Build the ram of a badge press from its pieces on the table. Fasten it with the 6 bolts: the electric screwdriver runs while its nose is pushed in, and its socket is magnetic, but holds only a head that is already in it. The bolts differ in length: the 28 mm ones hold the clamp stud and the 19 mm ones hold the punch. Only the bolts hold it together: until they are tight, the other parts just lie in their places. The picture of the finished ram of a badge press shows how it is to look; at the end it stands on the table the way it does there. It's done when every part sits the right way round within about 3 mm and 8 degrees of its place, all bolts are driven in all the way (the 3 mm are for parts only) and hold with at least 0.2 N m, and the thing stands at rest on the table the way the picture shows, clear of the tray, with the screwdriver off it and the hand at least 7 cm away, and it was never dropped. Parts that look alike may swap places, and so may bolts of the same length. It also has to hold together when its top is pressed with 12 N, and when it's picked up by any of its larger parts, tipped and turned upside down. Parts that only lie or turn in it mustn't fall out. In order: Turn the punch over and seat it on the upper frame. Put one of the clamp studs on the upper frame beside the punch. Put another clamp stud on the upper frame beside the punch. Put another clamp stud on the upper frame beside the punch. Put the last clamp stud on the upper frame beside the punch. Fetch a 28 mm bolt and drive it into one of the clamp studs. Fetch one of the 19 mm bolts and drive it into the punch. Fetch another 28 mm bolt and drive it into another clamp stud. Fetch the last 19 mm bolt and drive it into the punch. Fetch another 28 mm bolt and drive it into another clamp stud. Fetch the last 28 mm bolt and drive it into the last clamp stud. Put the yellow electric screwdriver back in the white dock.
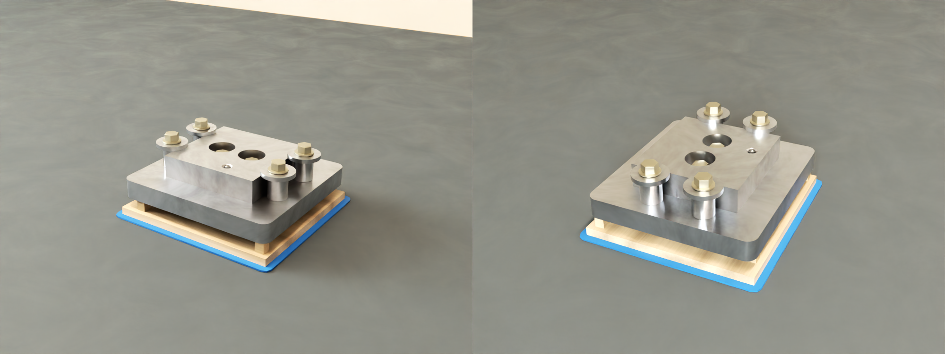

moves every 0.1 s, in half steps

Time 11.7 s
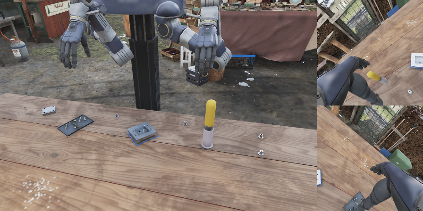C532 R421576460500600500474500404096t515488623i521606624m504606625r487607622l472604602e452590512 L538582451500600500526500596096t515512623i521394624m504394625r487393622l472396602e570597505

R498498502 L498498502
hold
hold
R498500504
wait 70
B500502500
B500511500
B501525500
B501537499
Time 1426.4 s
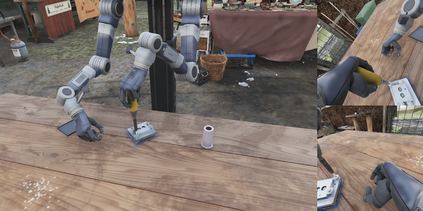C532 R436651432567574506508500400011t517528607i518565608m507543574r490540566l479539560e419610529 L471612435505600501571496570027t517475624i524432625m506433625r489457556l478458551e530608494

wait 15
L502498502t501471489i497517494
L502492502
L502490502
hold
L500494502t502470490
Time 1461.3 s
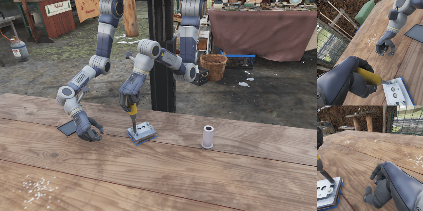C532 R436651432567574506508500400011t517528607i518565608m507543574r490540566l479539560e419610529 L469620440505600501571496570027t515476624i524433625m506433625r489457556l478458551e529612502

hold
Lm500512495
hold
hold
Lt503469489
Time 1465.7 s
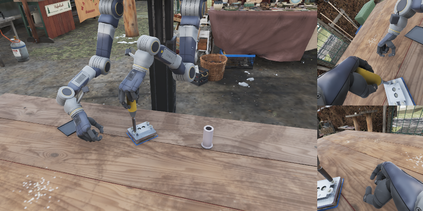C532 R436651432567574506508500400011t517528607i518565608m507543574r490540566l479539560e419610530 L469616440505600501571496570028t516476624i523433625m506433625r489457556l478458551e528611500

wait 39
Li499515496
hold
hold
hold
Li497515495
hold
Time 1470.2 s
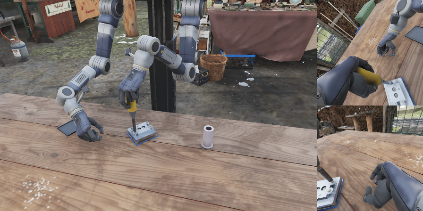C532 R436651432567574506508500400011t517528607i518565608m507543574r490540566l479539560e419610530 L469616440505600501571496570028t516476624i524433625m506433625r489457556l478458551e528611500

hold
hold
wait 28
Lm499512496
hold
hold
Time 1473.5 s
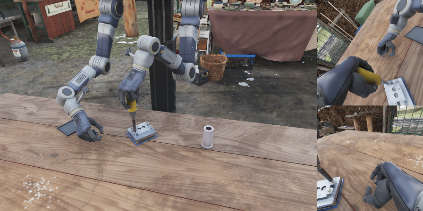C532 R436651432567574506508500400011t517528607i518565608m507543574r490540566l479539560e419610530 L469616440505600501571496570028t516476624i523433625m505434625r489457556l478458551e528611500

hold
hold
hold
hold
hold
hold
hold
Lt502469489
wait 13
L502492502
L500488502
L502482502
L506474503500498500500
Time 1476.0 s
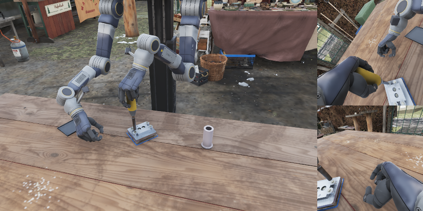C532 R436651432567574506508500400011t517528607i518565608m507543574r490540566l479539560e419610530 L469615440505600501571496570027t516476624i523433625m505434625r489457556l478458551e528610499

L516466502500494500500m501512495
L532462498500490500500
L550462496500488500500
L566464492500484500500t501469489
L575466489500478500500
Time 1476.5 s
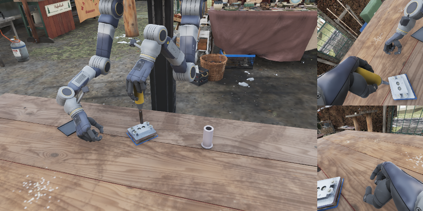C532 R435651432567574506508500400011t517528607i518565608m507543574r490540566l479539560e419610530 L479605439505600501564496577028t516476624i523433625m507433625r489457556l478458551e529609496

L579472487500476500500
L577478487500476500500t502469489
L575482489500476500500t503469489
L575482489500476500500
L581484487500476500500
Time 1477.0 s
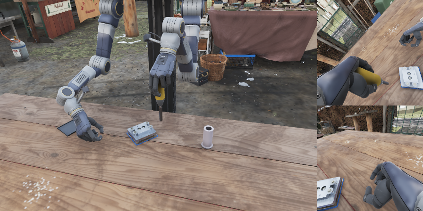C532 R436651432567574506508500400011t517528607i518565608m507543574r490540566l479539560e419610530 L500600435503600502545496589028t515476624i523433625m507433625r489457556l478458551e533609496

L587484488500476500500
L587486490500476500500
L586490492500476498500
L584494492500476498500
L583498490500476500500
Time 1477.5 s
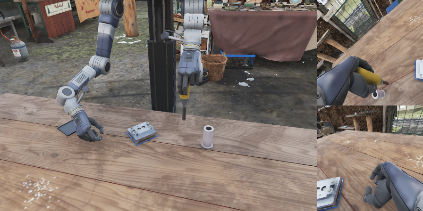C532 R436651432567574506508500400011t517528607i518565608m507543574r490540566l479539560e419610529 L524598432503600503523496597028t515476624i523433625m507433625r489457556l478458551e539610495

L581502489500476500500
L577506489500478500500
L569510490500480500500t504469489
L557512489500482500500
L540510493500488498500
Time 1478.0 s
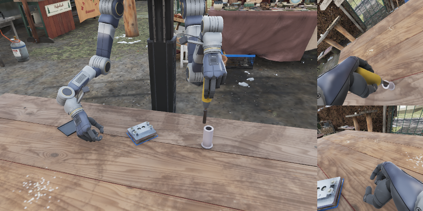C532 R436651432567574506508500400011t517528607i518565608m507543574r490540566l479539560e419610529 L543601428501600504504496600028t516476624i523433625m507433625r489457556l478458551e543610497

L524506497500494498500
L510502501
L502500502498498500500
hold
hold
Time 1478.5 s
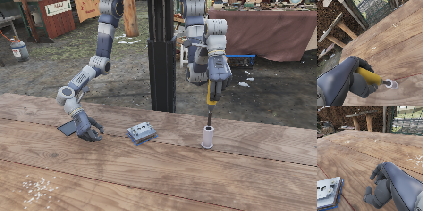C532 R436651432567574506508500400011t517528607i518565608m507543574r490540566l479539560e419610529 L547603427502600504500496600028t516476624i523433625m507433625r489457556l478458551e544611498

hold
hold
hold
Lm499512495
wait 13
Lt502469489
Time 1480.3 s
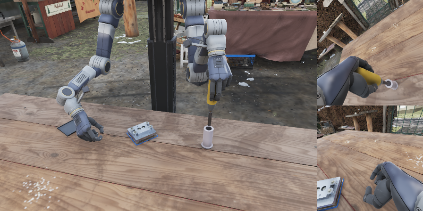C532 R436651432567574506508500400011t517528607i518565608m507543574r490540566l479539560e419610529 L546603427502600503500497600027t516476624i523433625m506433625r489457556l478458551e544611498

hold
hold
hold
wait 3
L500500502
L500504502
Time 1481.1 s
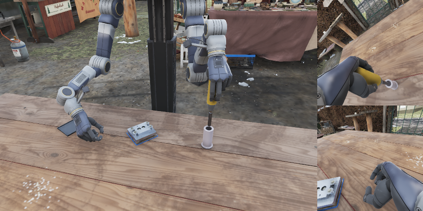C532 R436651432567574506508500400011t517528607i518565608m507543574r490540566l479539560e419610529 L547603427502600503500497600027t516476624i523433625m506433625r489457556l478458551e544611498

L500512502
L500522502
L502534504498500502500
L503544506
L501550506
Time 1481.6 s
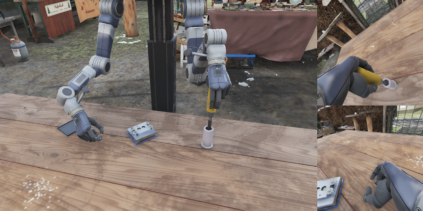C532 R436651432567574506508500400011t517528607i518565608m507543574r490540566l479539560e419610529 L547613428501600503500497600027t516476624i523433625m506433625r489457556l478458551e543614505

L498550504
L496544502
L498536502
L500526502
L502518502
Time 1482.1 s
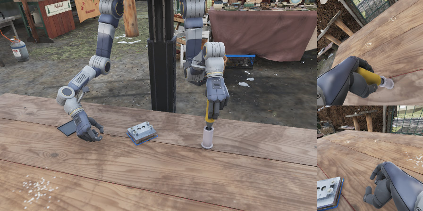C532 R436651432567574506508500400011t517528607i518565608m507543574r490540566l479539560e419610529 L547624428501600503500497600027t516476624i523433625m506433625r489457556l478458551e542617513

L500512502
L498510502
L498506502
L498502502
hold
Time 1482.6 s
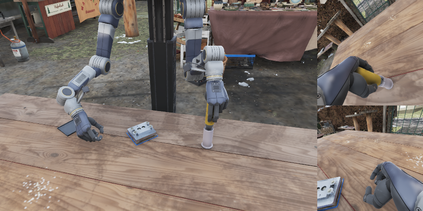C532 R436651432567574506508500400011t517528607i518565608m507543574r490540566l479539560e419610529 L547627427501600503500497600027t516476624i523433625m506433625r489457556l478458551e542618515

L500498502
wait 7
Lt503468489i498517494m500513495
L500498502t503467488
L500502502t502475492i498513496m500510496
Lt501491498i499504499m500504499
L500500502t500501500i500499500m500499500
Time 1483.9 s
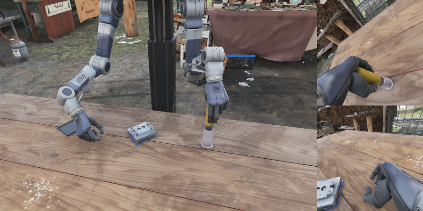C532 R436651432567574506508500400011t517528607i518565608m507543574r490540566l479539560e419610529 L547627427501600503500497600028t516476624i523432625m506433625r489457556l478458551e542618516

Lt500502500i500498500m500498500
Lt499503500i500497500m500497500
Lt500504500i500496500m500496500
Lt499505500i500495500m500495500r500500503l500501504
Lt499502500i500497500r500501504l500501503
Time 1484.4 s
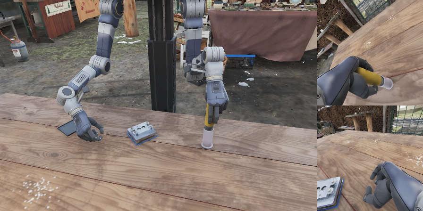C532 R436651432567574506508500400011t517528607i518565608m507543574r490540566l479539560e419610529 L547627427501600503500497600039t516481625i524427625m506428625r489457557l478459551e542618516

Lr501502507l501502506
Lr500501504l500501503
Lt500503500i500496500m500496500r500499503
Lt500507500i500492500m500492500r500500502l500500502
Li500493500r500500502
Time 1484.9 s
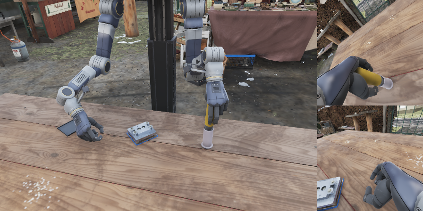C532 R436651432567574506508500400011t517528607i518565608m507543574r490540566l479539560e419610529 L547627427501600503500497600044t515483625i524423625m506424625r490458563l478460556e542618516

hold
Lr500500501l501500502
Lr500501501
Lt500502500i500498500m500498500
Lt500502500r500501501
L500496502
hold
L500494502
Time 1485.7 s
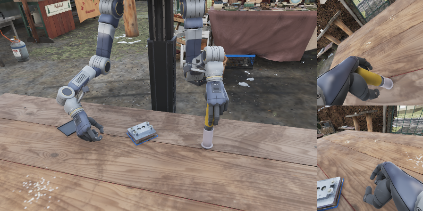C532 R436651432567574506508500400011t517528607i518565608m507543574r490540566l479539560e419610529 L547627427501600503500497600059t515490625i524416625m506416625r490460566l479461560e542618515

L498478502
L498456502
L498436502
L498424500
L500422500
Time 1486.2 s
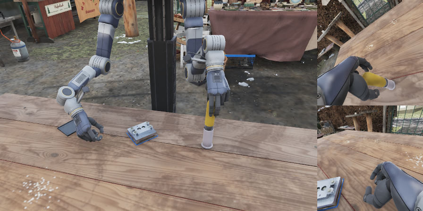C532 R436651432567574506508500400011t517528607i518565608m507543574r490540566l479539560e419610529 L546614427501600503500497600059t515490625i524416625m506416625r490460566l479461560e542615507

L500426502
L502440504
L500456504
L500476504
hold
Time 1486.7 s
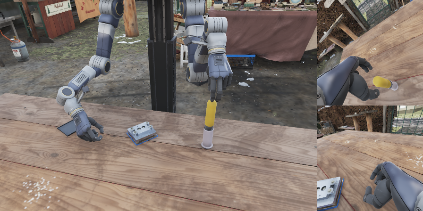C532 R436651432567574506508500400011t517528607i518565608m507543574r490540566l479539560e419610529 L546600427501600503500497600059t515490625i524416625m506416625r490460566l479461560e544610496

L500498502
hold
hold
hold
hold
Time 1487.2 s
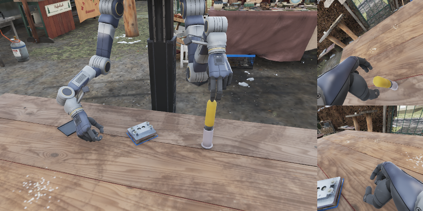C532 R436651432567574506508500400011t517528607i518565608m507543574r490540566l479539560e419610529 L546600427501600503500497600059t515490625i524416625m506416625r490460566l479461560e544610496

hold
hold
hold
hold
hold
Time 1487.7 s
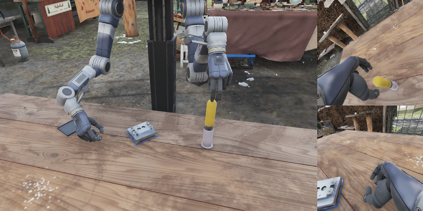C532 R436651432567574506508500400011t517528607i518565608m507543574r490540566l479539560e419610529 L546600427501600503500497600059t515490625i524416625m506416625r490460566l479461560e544610496

done
